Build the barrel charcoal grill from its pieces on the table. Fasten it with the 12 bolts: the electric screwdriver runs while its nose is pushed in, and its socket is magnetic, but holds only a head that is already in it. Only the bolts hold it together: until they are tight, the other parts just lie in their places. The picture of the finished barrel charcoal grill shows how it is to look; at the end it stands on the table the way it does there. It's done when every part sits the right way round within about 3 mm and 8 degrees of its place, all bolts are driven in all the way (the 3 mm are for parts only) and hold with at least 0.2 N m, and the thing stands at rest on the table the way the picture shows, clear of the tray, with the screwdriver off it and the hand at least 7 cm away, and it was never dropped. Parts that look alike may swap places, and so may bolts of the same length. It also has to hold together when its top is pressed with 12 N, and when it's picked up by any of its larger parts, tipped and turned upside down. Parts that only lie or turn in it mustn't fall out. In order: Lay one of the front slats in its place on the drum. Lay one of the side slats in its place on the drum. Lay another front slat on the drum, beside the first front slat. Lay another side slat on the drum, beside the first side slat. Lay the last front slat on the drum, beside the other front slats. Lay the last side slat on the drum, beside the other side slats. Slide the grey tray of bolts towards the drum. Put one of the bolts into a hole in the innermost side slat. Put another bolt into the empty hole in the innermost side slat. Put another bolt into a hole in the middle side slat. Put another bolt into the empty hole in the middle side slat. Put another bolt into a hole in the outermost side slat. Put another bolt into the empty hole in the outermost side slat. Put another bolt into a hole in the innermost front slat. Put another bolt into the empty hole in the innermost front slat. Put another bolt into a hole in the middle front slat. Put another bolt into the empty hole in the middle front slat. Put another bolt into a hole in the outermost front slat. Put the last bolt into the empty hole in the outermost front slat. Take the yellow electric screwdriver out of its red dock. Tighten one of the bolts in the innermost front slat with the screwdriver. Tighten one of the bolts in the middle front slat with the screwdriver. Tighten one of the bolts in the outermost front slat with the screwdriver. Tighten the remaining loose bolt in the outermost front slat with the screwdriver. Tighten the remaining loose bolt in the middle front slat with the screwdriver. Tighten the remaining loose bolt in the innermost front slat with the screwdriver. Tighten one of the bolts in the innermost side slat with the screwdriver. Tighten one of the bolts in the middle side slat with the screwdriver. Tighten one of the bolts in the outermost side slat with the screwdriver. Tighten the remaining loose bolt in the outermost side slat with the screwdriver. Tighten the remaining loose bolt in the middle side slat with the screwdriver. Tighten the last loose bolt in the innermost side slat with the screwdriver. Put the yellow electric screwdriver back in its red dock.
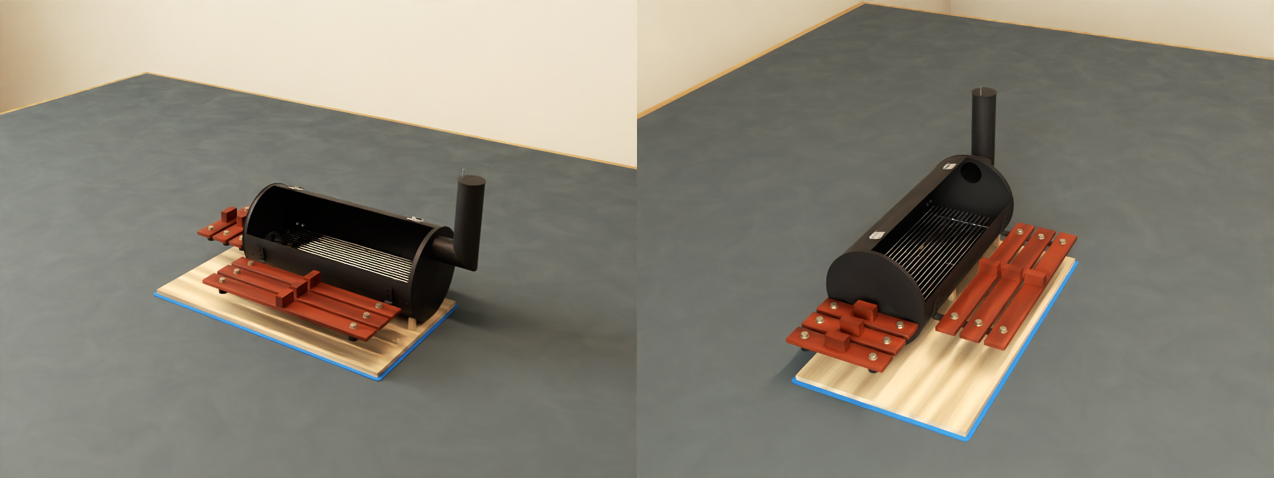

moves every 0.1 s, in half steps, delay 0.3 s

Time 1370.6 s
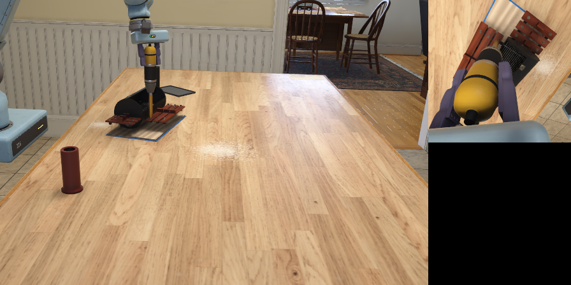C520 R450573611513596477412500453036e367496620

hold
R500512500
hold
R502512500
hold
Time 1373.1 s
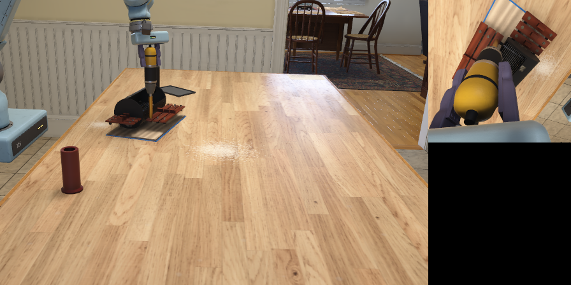C520 R450574611513596477412500452036e367496620

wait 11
R500506500
R502498498
R502496498
R500500500
R500502500
hold
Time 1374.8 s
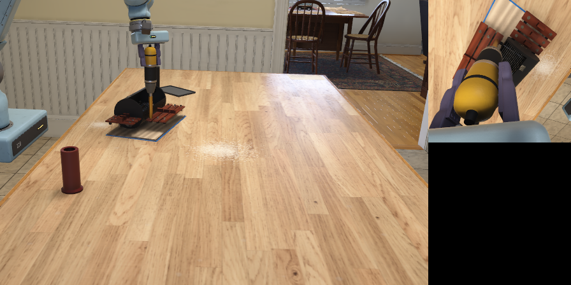C520 R450573611512597477412500453036e367496620

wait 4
R500504500
R500506500
R500508500
R502508500
R502508500
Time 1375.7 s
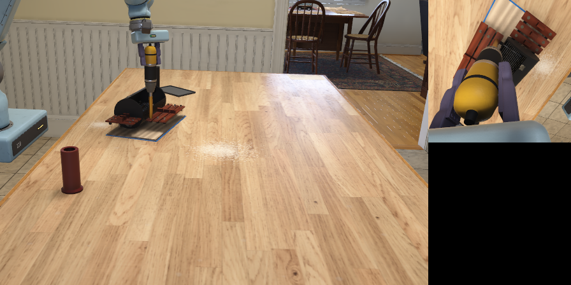C520 R450573611512597477412500453036e367496620

R500510500
hold
hold
R502510500
hold
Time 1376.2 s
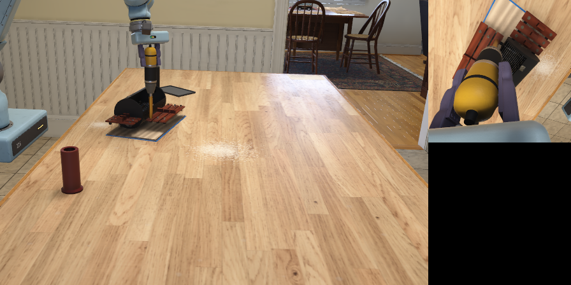C520 R450574611512597477412500453036e368496620

hold
hold
R500512500
hold
hold
R502510500
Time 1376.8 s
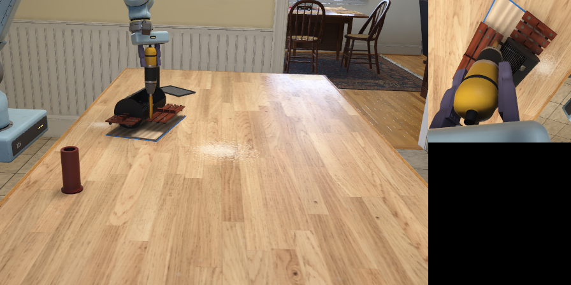C520 R450574611512597477412500453036e368496620

hold
hold
hold
hold
hold
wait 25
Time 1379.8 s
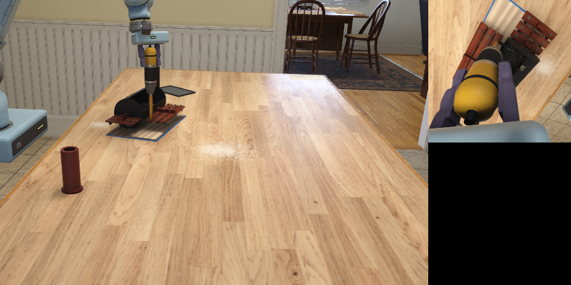C520 R450574611512596477412500453036e368496620

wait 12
R502508500
R500506498
R500498498
R500490500
R504480500
R508466500
R514456498
R518460499500498500500
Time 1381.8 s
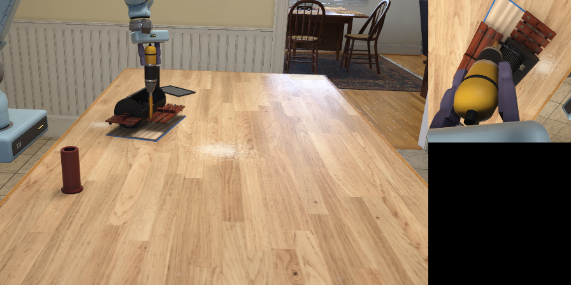C520 R450573611512597477412500453036e367496620

R518470501
R514478502
R510488500
hold
R500498500
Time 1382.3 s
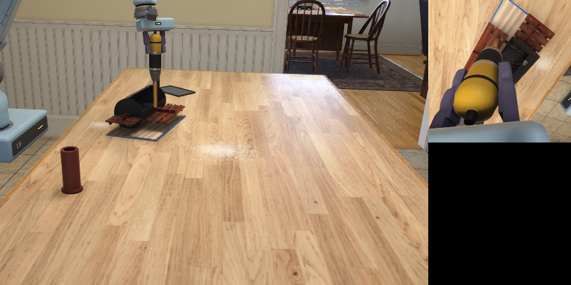C520 R454564611512597477412499452036e368496620

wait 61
R500500500
R502512504496500500500
R506534508492500500500
R506542512492500502500
R504530506494500502500
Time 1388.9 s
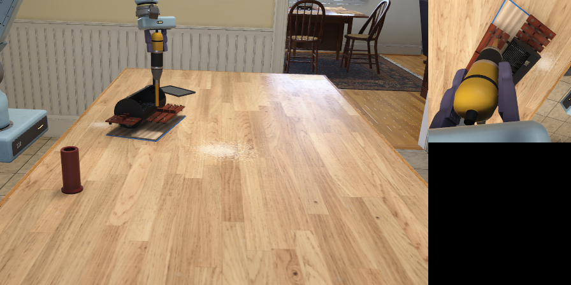C520 R455564610512596476412499452036e369496620

hold
hold
hold
hold
hold
hold
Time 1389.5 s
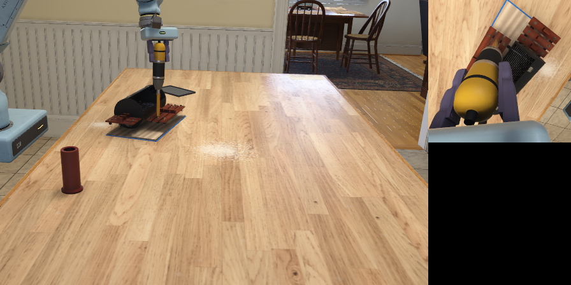C520 R456571612511595471412495452036e373498622

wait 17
R498500502
R498506502
R500510500
R500512500
R500514500
hold
hold
R500510500
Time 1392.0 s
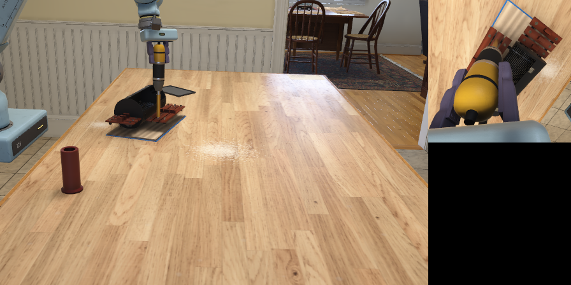C520 R456572612512595471412496452036e373498622

hold
R500510500
R500510500
R500510498502500500500
R500510496504500500500
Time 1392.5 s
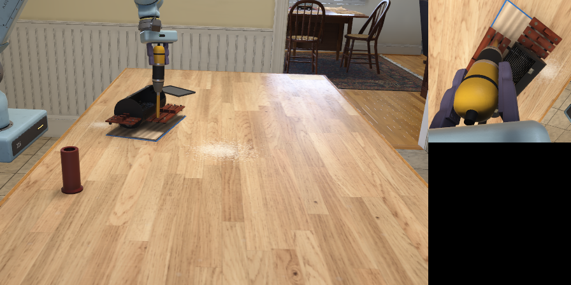C520 R456573612511595471412495452036e373499622

R500512496504500500500
R500512496504500500500
R498512496504500500500
R498512494504500500500
R500512494504500500500
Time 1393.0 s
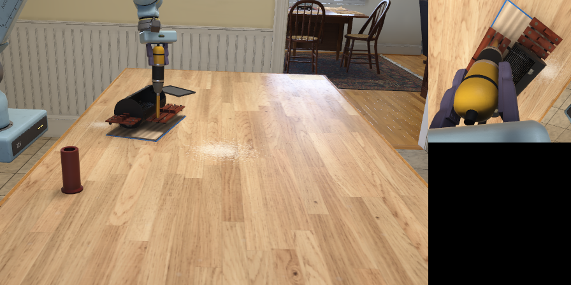C520 R455573611512595472412497452036e373498621

R500512494504500500500
R500512494504500500500
hold
R500510498
hold
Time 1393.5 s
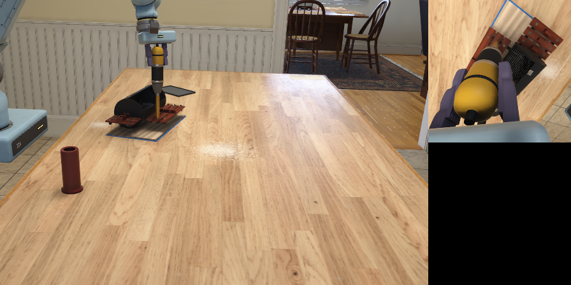C520 R455573610513596476412500452036e371498619

R500512500
hold
hold
hold
hold
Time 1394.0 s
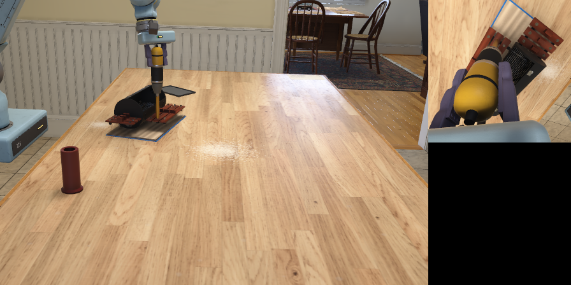C520 R455574609513596476412500452036e371498619

hold
hold
R500512500
hold
hold
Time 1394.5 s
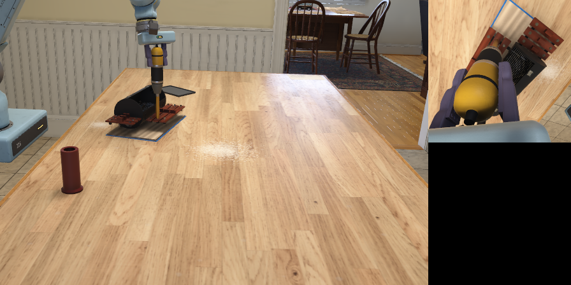C520 R455574609513596476412500452036e371498619

hold
hold
R502512498
hold
R500512500
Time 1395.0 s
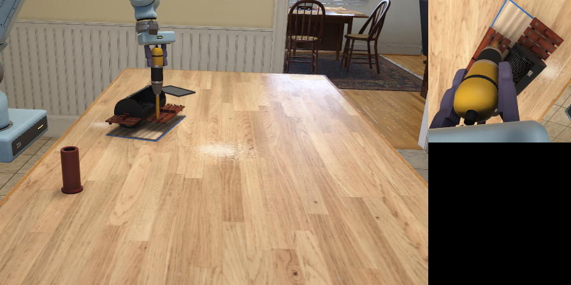C520 R455574609513596476412500452036e371498619

R500512500
hold
hold
hold
hold
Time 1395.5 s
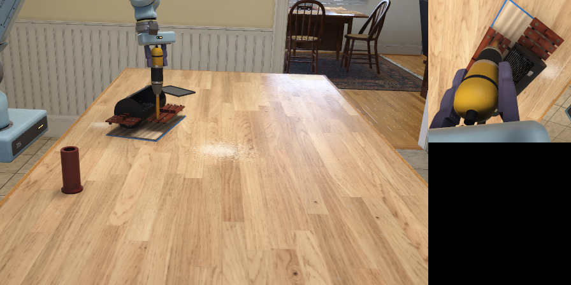C520 R455574609513596476412500452036e371498619

hold
R500512500
hold
hold
hold
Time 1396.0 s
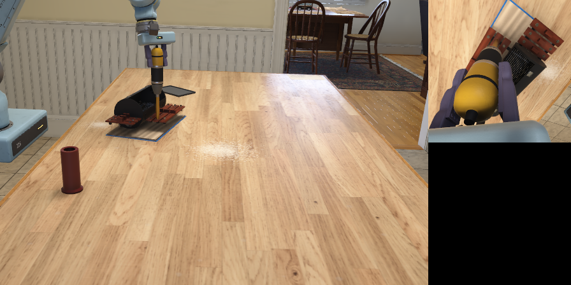C520 R455574609513596477413500452036e371498619

hold
hold
hold
hold
hold
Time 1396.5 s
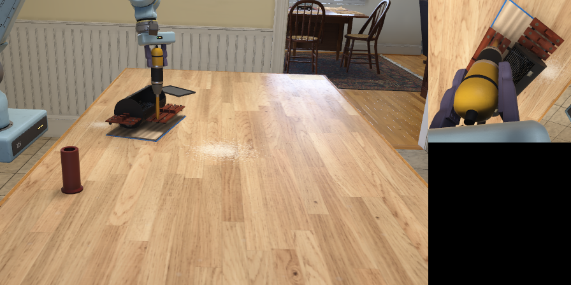C520 R455574609513596476412500452036e371498619

hold
hold
hold
hold
hold
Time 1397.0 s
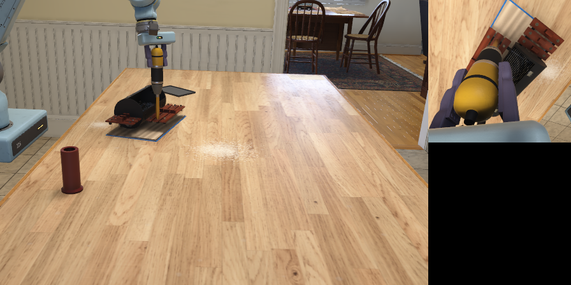C520 R455574609513596476412500452036e371498619

hold
hold
hold
hold
hold
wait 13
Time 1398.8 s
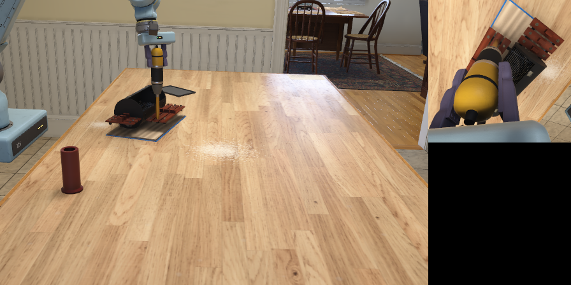C520 R455574609513596476412500452036e371498619

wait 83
R500508500
R500502500
R500492500
R502482500
R506470500
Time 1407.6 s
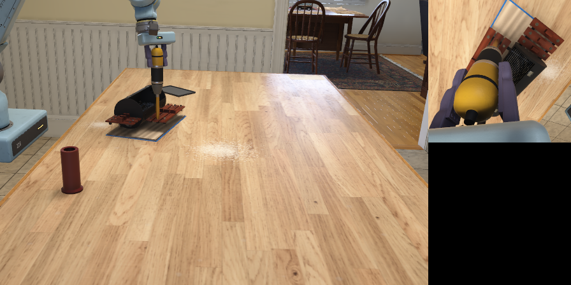C520 R455574609513596476412500452036e371498619

R512456500
R520458499502502500500
R520468497
R516480495
R510488498
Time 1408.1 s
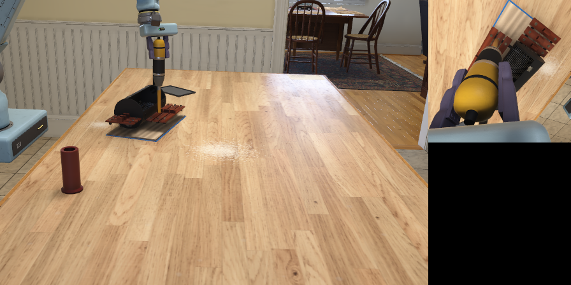C520 R458566609512597477412500452036e372498619

hold
hold
hold
hold
hold
hold
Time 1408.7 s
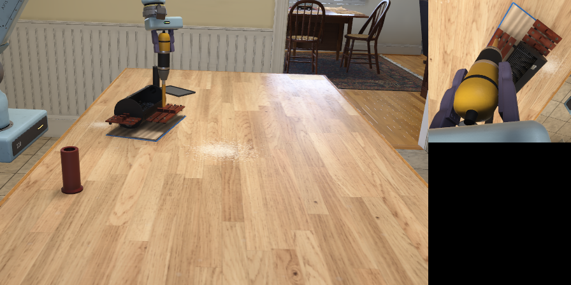C520 R460563609512597477412500453036e374499619

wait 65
R500506504498500500500
R502524510492500500500
R505538516486500500500
R504534514488500498500
R500518508
hold
R500498502500500500500
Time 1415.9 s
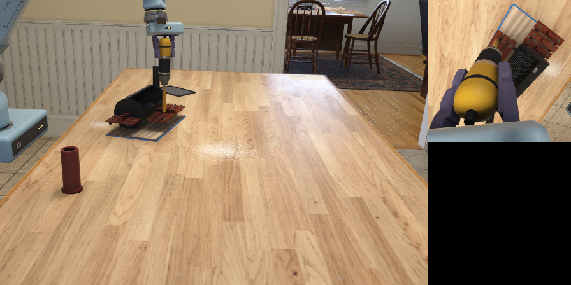C520 R461569611511595470412496453036e376501622

hold
hold
hold
hold
hold
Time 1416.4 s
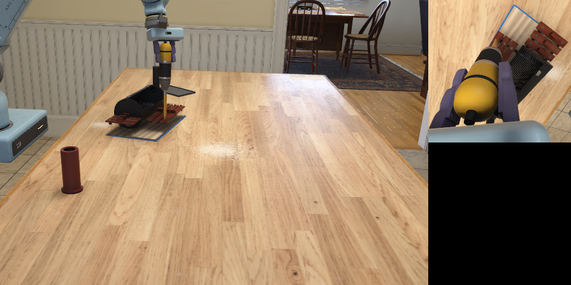C520 R461571612512594469412496453036e376501622

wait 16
R500504500
R500508500
R500512500
R500514500
R500512500
hold
R500510500
hold
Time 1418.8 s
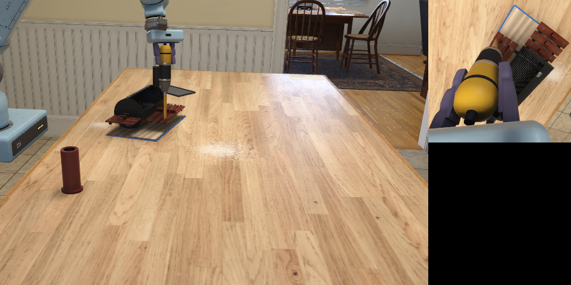C520 R461573612512594469412496453036e377501622

R500510502
R500510500
R502510498
R502510494506500502500
R500512494
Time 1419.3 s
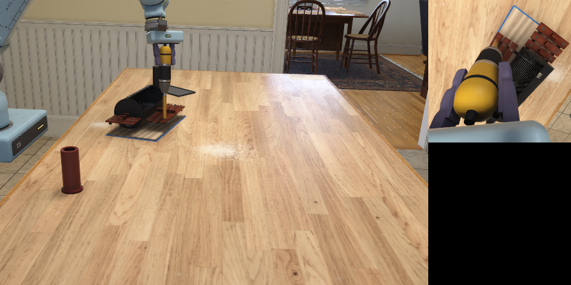C520 R460573612512594468412496453036e377501622

R500512494506500500500
R500512494506500500500
R502512492506500502500
R502512492506500502500
R500512492506500500500
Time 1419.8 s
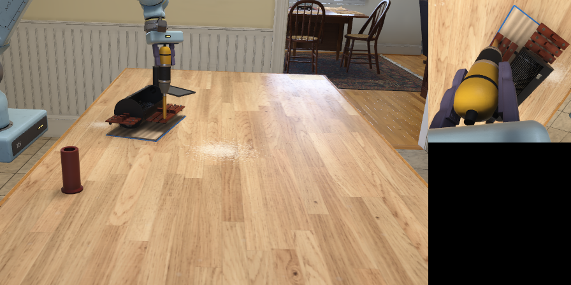C520 R460573610513595471412497453036e376501621

R500512492506500500500
R500510494
R502510498
R500512498
hold
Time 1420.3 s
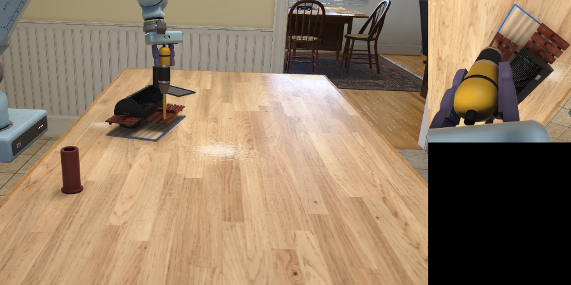C520 R460573608513596476412500452036e376501618

hold
R502512498
hold
hold
hold
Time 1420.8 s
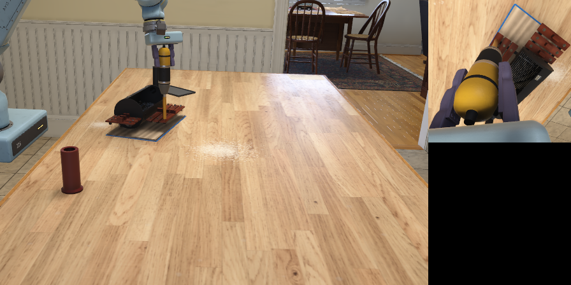C520 R460574608513596476412500452036e376501618

R500512500
hold
R502512498
R502512498
hold
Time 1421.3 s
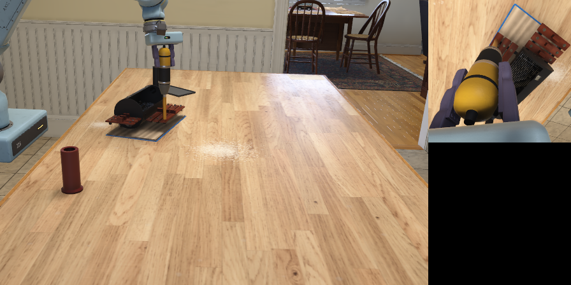C520 R460574608513596476412500452036e376501618

hold
R502514498
hold
R500512498
hold
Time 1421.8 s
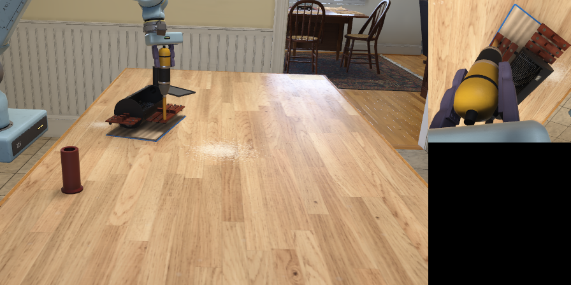C520 R460574608513596476412500452036e376501618

hold
R502512498
hold
hold
hold
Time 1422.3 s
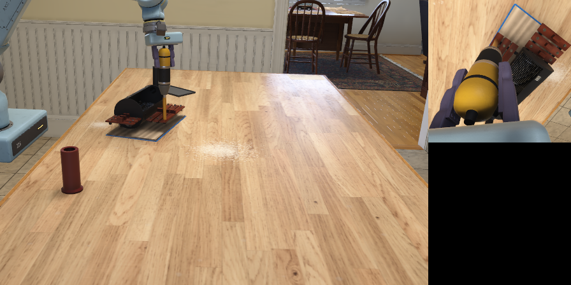C520 R460574608513596476412500452036e376501618

R500512500
hold
hold
R502514498
hold
